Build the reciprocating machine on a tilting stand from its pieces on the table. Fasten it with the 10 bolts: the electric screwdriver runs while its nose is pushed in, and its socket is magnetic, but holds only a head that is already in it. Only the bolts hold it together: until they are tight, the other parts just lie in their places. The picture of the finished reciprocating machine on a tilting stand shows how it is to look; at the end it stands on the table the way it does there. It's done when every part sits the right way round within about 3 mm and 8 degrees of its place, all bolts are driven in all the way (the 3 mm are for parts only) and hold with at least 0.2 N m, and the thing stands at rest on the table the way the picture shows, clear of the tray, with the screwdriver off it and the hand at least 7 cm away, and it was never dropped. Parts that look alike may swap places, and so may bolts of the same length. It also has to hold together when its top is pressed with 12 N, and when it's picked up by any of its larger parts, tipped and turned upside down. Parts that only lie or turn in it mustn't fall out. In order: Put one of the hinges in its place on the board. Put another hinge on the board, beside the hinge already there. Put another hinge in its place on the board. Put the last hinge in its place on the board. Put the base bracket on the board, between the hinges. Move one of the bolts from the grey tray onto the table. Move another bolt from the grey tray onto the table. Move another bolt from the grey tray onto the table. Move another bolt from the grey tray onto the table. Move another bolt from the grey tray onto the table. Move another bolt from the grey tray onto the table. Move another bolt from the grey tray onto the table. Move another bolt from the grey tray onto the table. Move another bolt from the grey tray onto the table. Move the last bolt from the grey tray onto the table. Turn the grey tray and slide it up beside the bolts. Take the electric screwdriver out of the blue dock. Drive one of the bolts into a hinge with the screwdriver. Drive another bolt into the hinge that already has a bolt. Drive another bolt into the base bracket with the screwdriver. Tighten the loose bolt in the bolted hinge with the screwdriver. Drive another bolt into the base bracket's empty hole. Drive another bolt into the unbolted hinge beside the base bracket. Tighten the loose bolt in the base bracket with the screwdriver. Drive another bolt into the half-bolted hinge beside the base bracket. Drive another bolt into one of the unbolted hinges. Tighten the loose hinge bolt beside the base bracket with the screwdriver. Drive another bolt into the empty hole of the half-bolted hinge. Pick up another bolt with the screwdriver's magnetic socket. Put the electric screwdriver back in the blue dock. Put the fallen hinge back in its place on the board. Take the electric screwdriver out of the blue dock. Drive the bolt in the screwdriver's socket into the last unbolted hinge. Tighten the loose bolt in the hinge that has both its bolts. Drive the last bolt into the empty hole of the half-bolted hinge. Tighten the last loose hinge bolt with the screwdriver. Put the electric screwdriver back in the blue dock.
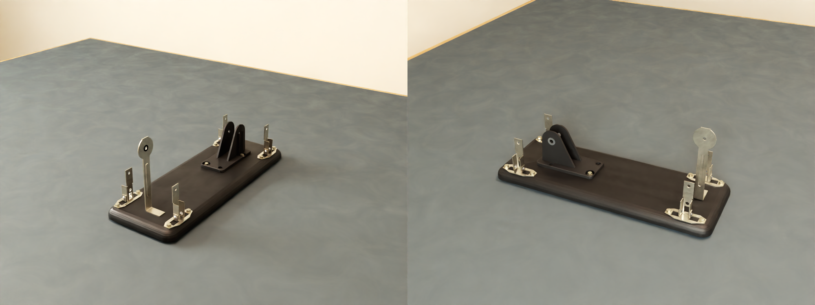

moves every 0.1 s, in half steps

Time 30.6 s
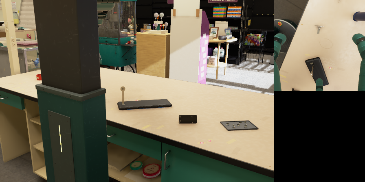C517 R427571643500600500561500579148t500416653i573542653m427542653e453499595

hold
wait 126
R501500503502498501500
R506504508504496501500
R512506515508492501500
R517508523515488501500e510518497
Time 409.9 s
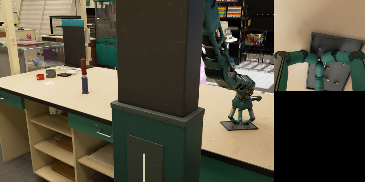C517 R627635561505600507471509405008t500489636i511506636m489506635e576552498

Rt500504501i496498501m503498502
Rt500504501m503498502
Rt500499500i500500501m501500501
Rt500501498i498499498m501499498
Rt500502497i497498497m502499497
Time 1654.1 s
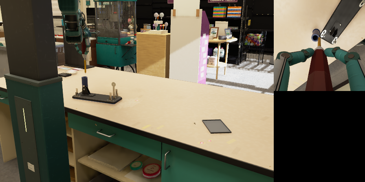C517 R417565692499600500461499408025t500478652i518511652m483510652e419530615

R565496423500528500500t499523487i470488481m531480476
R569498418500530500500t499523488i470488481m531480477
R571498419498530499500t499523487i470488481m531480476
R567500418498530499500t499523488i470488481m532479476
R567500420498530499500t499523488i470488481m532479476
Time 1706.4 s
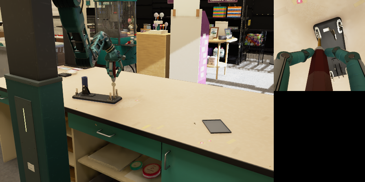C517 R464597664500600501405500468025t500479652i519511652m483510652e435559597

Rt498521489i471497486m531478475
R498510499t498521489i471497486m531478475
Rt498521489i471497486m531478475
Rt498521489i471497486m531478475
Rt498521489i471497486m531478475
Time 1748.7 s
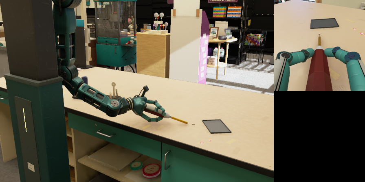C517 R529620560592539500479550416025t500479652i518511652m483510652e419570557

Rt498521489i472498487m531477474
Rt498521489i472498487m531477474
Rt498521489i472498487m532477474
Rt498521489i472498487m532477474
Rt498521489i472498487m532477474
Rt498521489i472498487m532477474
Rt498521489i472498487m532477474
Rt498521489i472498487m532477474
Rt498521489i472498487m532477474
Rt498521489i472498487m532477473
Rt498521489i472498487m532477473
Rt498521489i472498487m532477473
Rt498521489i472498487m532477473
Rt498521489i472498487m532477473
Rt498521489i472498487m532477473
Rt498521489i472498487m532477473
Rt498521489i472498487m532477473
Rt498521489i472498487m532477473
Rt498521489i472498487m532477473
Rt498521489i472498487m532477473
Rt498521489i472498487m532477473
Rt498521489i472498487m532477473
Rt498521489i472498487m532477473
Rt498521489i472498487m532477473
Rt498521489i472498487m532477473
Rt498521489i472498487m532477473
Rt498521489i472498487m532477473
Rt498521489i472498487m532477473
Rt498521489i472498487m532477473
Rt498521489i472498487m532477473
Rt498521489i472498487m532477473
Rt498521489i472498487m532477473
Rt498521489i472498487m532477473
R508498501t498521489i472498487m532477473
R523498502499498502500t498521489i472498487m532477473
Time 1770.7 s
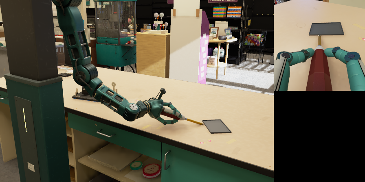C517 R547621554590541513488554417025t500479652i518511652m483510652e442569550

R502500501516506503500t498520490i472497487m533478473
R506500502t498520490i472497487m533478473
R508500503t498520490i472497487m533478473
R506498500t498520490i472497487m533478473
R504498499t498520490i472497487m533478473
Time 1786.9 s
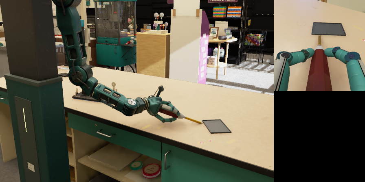C517 R546621561591541504484544411025t500479652i518511652m483510652e436570553

R506500500t498519491i471496486m534480472
R506500500t498519491i471496486m534480472
R506500500t498519491i471496486m534480472
R506500500t498519491i471496486m534480472
Rt498519491i471496486m534480472
R500500500t498519491i471496486m534480472
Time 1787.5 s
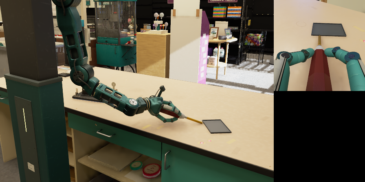C517 R548621561591541504484544411025t500479652i518511652m483510652e438569553

R494500500t498519491i471496486m534480472
R492500499506502502500t498519491i471496486m534480472
R494500500518508502500t498519491i471496486m534480472
R496498501527512501500t498519491i471496486m534480472
R497498501531512502500t498519491i471496486m534480472
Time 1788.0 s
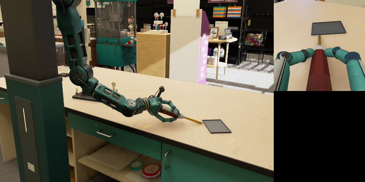C517 R547622561591542505481551416025t500479652i518511652m483510652e437569553

R500500500525510502500t498519491i471496486m534480472
R504500501t498519491i471496486m534480472
R506500500t498519491i471496486m534480472
R508498501t498519491i471496486m534480472
R506498500t498519491i471496486m534480472
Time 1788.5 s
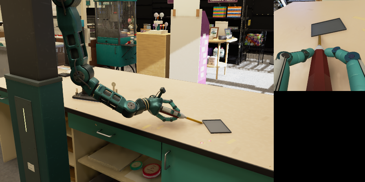C517 R548622561591542505476562425025t500479652i518511652m483510652e438569553

Rt498519491i471496486m534480472
Rt498519491i471496486m534480472
R500498500t498519491i471496486m534480472
R496496501496498501500t498519491i471496486m534480472
R487494500489496500500t498519491i471496486m534480472
R484494498484492498500t498519491i471496486m534480472
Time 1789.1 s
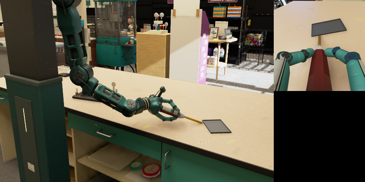C517 R547621561591542505476560423025t500479652i518511652m483510652e437570553

R481494500479490499500t498519491i471496486m534480472
R485496499477492498500t498519491i471496486m534480472
R487498500479492499500t498519491i471496486m534480472
R494498500485494499500t498519491i471496486m534480472
Rt498519491i471496486m534480472
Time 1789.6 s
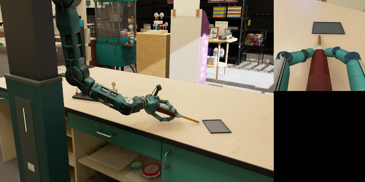C517 R543620561591542504483545412025t500479652i518511652m483510652e433570554

Rt498519491i471496486m534480472
Rt498519491i471496486m534480472
Rt498519491i471496486m534480472
Rt498519491i471496486m534480472
Rt498519491i471496486m534480472
Rt498519491i471496486m534480472
Rt498519491i471496486m534480472
Rt498519491i471496486m534480472
Rt498519491i471496486m534480472
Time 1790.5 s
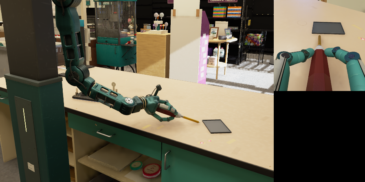C517 R543620561591542504484544412025t500479652i518511652m483510652e433570554

Rt498519491i471496486m534480472
Rt498519491i471496486m534480472
Rt498519491i471496486m534480472
Rt498519491i471496486m534480472
Rt498519491i471496486m534480472
Rt498519491i471496486m534480472
Rt498519491i471496486m534480472
Rt498519491i471496486m534480472
Rt498519491i471496486
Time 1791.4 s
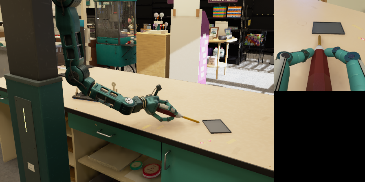C517 R543620561591542504484544412025t500479652i518511652m483510652e433570554

Rt498519491i471496486
Rt498519491i471496486
Rt498519491i471496486
Rt498519491i471496486
Rt498519491i471496486
Rt498519491i471496486
Rt498519491i471496486
Rt498519491i471496486
Rt498519491i471496486
Rt498519491i471496486
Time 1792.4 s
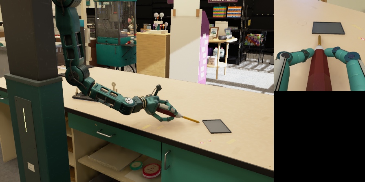C517 R543620561591542504484544412025t500479652i518511652m483510652e433570554

Rt498519491i471496486
Rt498519491i471496486
Rt498519491i471496486
Rt498519491i471496486
Rt498519491i471496486
Rt498519491i471496486
Rt498519491i471496486
Rt498519491i471496486
Rt498519491i471496486
Rt498519491i471496486
Rt498519491i471496486
Rt498519491i471496486
Rt498519491i471496486
Rt498519491i471496486
Rt498519491i471496486
Rt498519491i471496486
Rt498519491i471496486
Rt498519491i471496486
Rt498519491i471496486
Rt498519491i471496486
Rt498519491i471496486
Rt498519491i471496486
Rt498519491i471496486
Rt498519491i471496486
Rt498519491i471496486
Rt498519491i471496486
Rt498519491i471496486
Rt498519491i471496486
Rt498519491i471496486
Rt498519491i471496486
Rt498519491i471496486
Rt498519491i471496486
Rt498519491i471496486
Rt498519491i471496486
Rt498519491i471496486
Rt498519491i471496486
Rt498519491i471496486
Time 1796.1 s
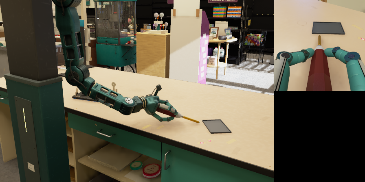C517 R543620561591542504484544412025t500479652i518511652m483510652e433570554

Rt498519491i471496486
Rt498519491i471496486
Rt498519491i471496486
Rt498519491i471496486
Rt498519491i471496486
Rt498519491i471496486
Rt498519491i471496486
Rt498519491i471496486
Rt498519491i471496486
Rt498519491i471496486
Rt498519491i471496486
Rt498519491i471496486
Rt498519491i471496486
Rt498519491i471496486
Rt498519491i471496486
Rt498519491i471496486
Rt498519491i471496486
Rt498519491i471496486
Rt498519491i471496486
Rt498519491i471496486
Rt498519491i471496486
Rt498519491i471496486
Rt498519491i471496486
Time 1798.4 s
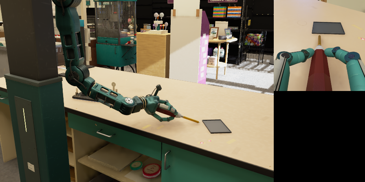C517 R543620561591542504484544412025t500479652i518511652m483510652e433570554

Rt498519491i471496486
Rt498519491i471496486
Rt498519491i471496486
Rt498519491i471496486
R497490503496496499500t498519491i471496486
R492480506491494495500t498519491i471496486
R488480511485488488500t498519491i471496486
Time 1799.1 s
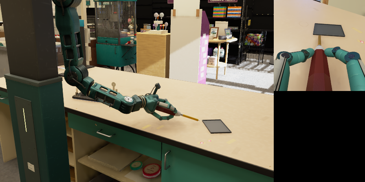C517 R542618562592540505488540409025t500479652i518511652m483510652e431570554

R485486514479482482500t498519491i471496486
R483492517475480481500t498519491i471496486
R483492517475480481500t498519491i471496486
R483492517475478481500t498519491i471496486
R481492517475478481500t498519491i471496486
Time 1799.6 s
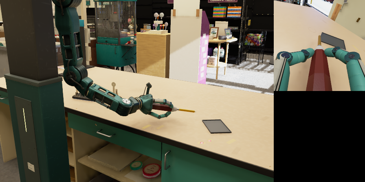C517 R538615567596524516512519402025t500479652i518511652m483510652e430570554

R481490517475478481500t498519491i471496486
R481490517474480482500t498519491i471496486
R483490517474480482500t498519491i471496486
R483492517475478481500t498519491i471496486
R483492517476478479500t498519491i471496486
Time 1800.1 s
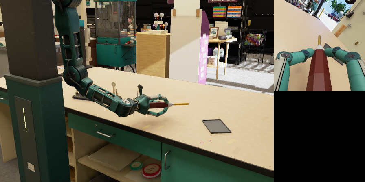C517 R533613572594512531532492406025t500479652i518511652m483510652e430570554

R484492516476478479500t498519491i471496486
R484492516478478477500t498519491i471496486
R484492516479478476500t498519491i471496486
R483492517479478476500t498519491i471496486
R483490517478478477500t498519491i471496486
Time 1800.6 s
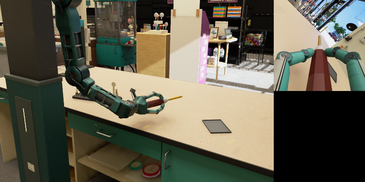C517 R529611576588501547544467416025t500479652i518511652m483510652e433570553

R483490517480478478500t498519491i471496486
R483490517481478476500t498519491i471496486
R483490517481478476500t498519491i471496486
R484490516479478476500t498519491i471496486
R485490518479478476500t498519491i471496486
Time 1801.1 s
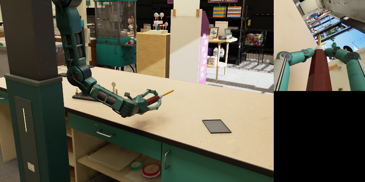C517 R523608582575492566550440437025t500479652i518511652m483510652e435570552

R485490518481478476500t498519491i471496486
R483488517483476477500t498519491i471496486
R483488517483476477500t498519491i471496486
R485490518483476475500t498519491i471496486
R485490518483476475500t498519491i471496486
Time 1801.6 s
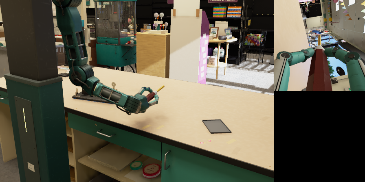C517 R519605587556489582545421459025t500479652i518511652m483510652e438569551

R485490518483476475500t498519491i471496486
R484490520484476473500t498519491i471496486
R485490518484476473500t498519491i471496486
R483488517483476475500t498519491i471496486
R484488516483476475500t498519491i471496486
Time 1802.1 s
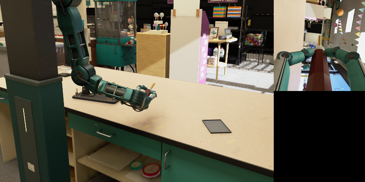C517 R514603592533491594531407481025t500479652i518511652m483510652e440569551

R483488517485476476500t498519491i471496486
R484488520485476476500t498519491i471496486
R484488520486476474500t498519491i471496486
R484490520486474474500t498519491i471496486
R484490520486474474500t498519491i471496486
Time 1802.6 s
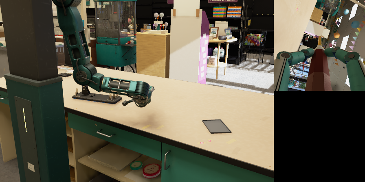C517 R508601598509499600510400498025t500478652i518511652m483510652e442569552

R484488520486476474500t498519491i471496486
R483488519487476476500t498519491i471496486
R482488521487474476500t498519491i471496486
R482486521486474474500t498519491i471496486
R482486521486474474500t498519491i471496486
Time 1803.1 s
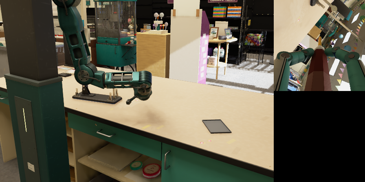C517 R503598603487513598485402511025t500478652i518511652m483510652e443569554

R483486519488474474500t498519491i471496486
R484486522488474474500t498519491i471496486
R482488521488476474500t498520490i471496486
R482488521488476474500t498520490i471496486
R481488523487474476500t498520490i471496486
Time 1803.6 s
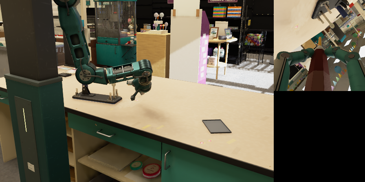C517 R498596609469529591459410515025t500478652i518511652m483510652e443569556

R481486523485474476500t498520490i471496486
R481484523486474474500t498520490i471496486
R481486523488474474500t498520490i471496486
R479486522488474474500t498520491i471496486
R479486522488474474500t498520491i471496486
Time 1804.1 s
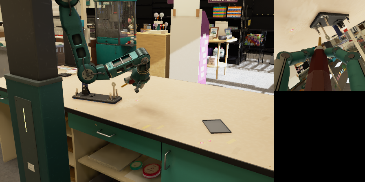C517 R492593615458549576435425512025t500478652i519511652m483510652e443568558

R479486524487474476500t498520491i471496486
R481484525487474476500t498520490i471496486
R481484525488474474500t498520490i471496486
R479486524486476474500t498520490i471496486
R476486525486476474500t498520490i471496486
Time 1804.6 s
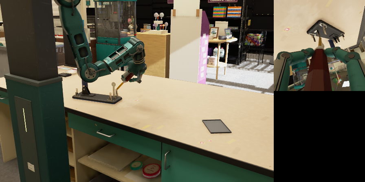C517 R486590621455568558418443503025t500478652i519511652m484510652e443568562

R476484525485476476500t498520490i471496486
R477484528485474476500t498520490i471496486
R477484528485474476500t498520490i471496486
R475484527485476476500t498520490i471496486
R476484525486476474500t498520490i471496486m533480473
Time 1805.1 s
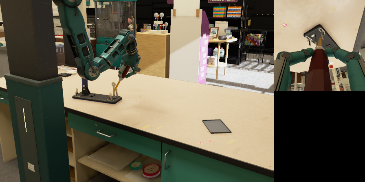C517 R480587627462584538408463489025t500478652i519511652m484510652e443568568

R475484527486476474500t498520490i471496486
R473484529485476476500t498520490i471496486
R472486530485476476500t498520490i471496486
R472484530483476475500t498520490i471496486
R470484530484478473500t498520490i471496486
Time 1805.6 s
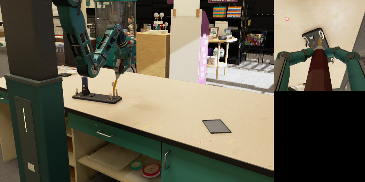C517 R474583635478596517405483472025t500478652i519511652m483510652e441566576

R470484530484478473500t498520490i471496486
R470484530483478475500t498520490i471496486
R473498529485480478500t498520490i471496486
R476518525486482478500t498520490i471496486m533481474
R484538516490488486500t498520490i471496486
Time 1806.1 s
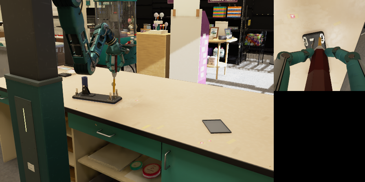C517 R467585642498600501410499456025t500478652i519511652m483510652e436565582

R492546506t498520490i471496486
R498532499t498520490i471496486
R501512498t498520490i471496486
Rt498520490i471496486
Rt498520490i471496486
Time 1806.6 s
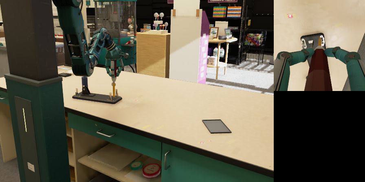C517 R467591642499600500410499455025t500478652i519511652m483510652e434566580

Rt498520490i471496486
R500498500501500498500t498520490i471496486
Rt498520490i471496486
Rt498520490i471496486
Rt498520489i471496485
Rt498520489i471496485
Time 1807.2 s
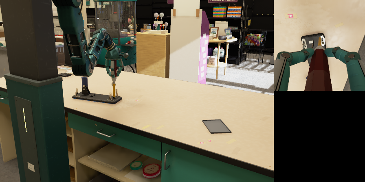C517 R467591642500600501410500455025t500478652i519511652m483510652e434566579

Rt498520489i471496485
Rt498520490i471496486
Rt498520490i471496485
Rt498520490i471496485
Rt498520490i471496485
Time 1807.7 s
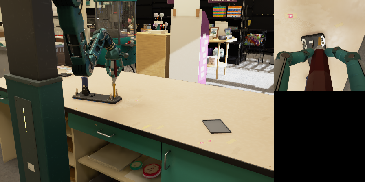C517 R467591642500600501410500455025t500479652i519511652m483510652e434566579

Rt498520490i471496485
Rt498520490i471496485
Rt498520490i471496485
Rt498520490i471496485
Rt498520490i470496485
Rt498520490i470496485
Rt498520490i470496485
Rt498520490i470496485
Rt498520490i470496485
Rt498520490i470496485
Rt498520490i470496485
Rt498520490i470496485m533481475
Rt498520490i470496485
Rt498520490i470496485
Rt498520490i470496485
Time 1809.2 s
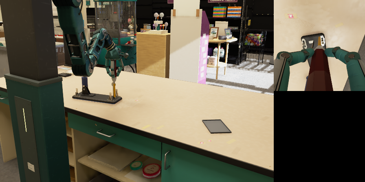C517 R467591642500600501410500455025t500479652i519511652m483510652e434566579

Rt498520490i470496485
Rt498520490i470496485
Rt498520490i470496485
Rt498520490i470496485
Rt498520490i470496485
Rt498520490i470496485
Rt498520490i470496485
Rt498520490i470496485
Rt498520490i470496485
Rt498520490i470496485
Rt498520490i470496485
Rt498520490i470496485
Rt498520490i470496485
Rt498520490i470496485
Rt498520490i470496485
Rt498520490i470496485
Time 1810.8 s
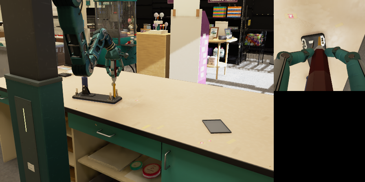C517 R467591642500600501410500455025t500479652i519511652m483510652e434566579

Rt498520490i470496485
Rt498520490i470496485
Rt498520490i470496485
Rt498520490i470496485
Rt498520490i470496485
Rt498520490i470496485
Rt498520490i470496485
Rt498520490i470496485
Rt498520490i470496485
Rt498520490i470496485
Rt498520490i470496485
Rt498520490i470496485
Rt498520490i470496485
R497498497t498520490i470496485
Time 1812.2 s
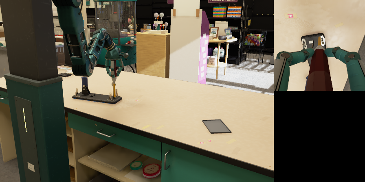C517 R467591642500600501410500455025t500479652i519511652m483510652e434566579

R491502490t498520490i470496485
R486506486t498520490i470496485
R489510490t498520490i470496485
R495510496t498520490i470496485
R499508497t498520490i470496485
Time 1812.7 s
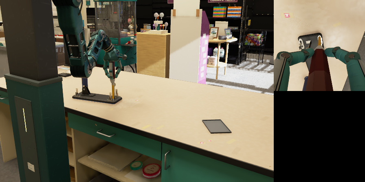C517 R465593640500600501410500456025t500479652i519511652m483510652e433567576

R500502500t498520490i470496485
Rt498520490i470496485
Rt498520490i470495485
Rt498520490i470495485
Rt498520490i470495485
Rt498520490i470495485m532481476
Rt498520490i470495485
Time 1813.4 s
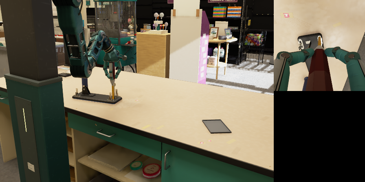C517 R465593640500600501410500455025t500479652i519511652m483510652e433567576

Rt498520490i470495485
Rt498520490i470495485
Rt498520490i470495485
Rt498520490i470495485
Rt498520490i470495485
Rt498520490i470495485
Rt498520490i470495485
Rt498520490i470495485
Rt498520490i470495485
Rt498520490i470495485
Rt498520490i470495485
Rt498520490i470495485
Rt498520490i470495485
Rt498520490i470495485
Rt498520490i470495485
R500500500t498520490i470495485
R500502500t498520490i470495485
R500502500t498520490i470495485
R500502500t498520490i470495485
R501504498t498520490i470495484
